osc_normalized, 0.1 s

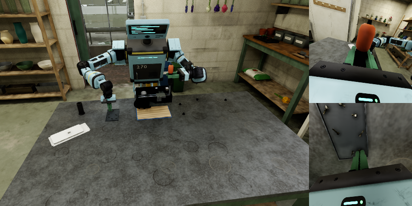R 485 -330 778, 0 0 -100, 10 -100 0, 2. L 603 108 1100, 9 -100 0, -100 -9 0, 29. Base. Camera 1697 -108 1593, -84 9 -54, 11 99 0

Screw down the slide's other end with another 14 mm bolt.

[0.003, 0.010, 0.036, 0.027, -0.004, 0.021, 1.00, -0.003, 0.000, 0.016, 0.000, 0.000, 0.000, 1.00, 0.000, 0.000, 0.000]
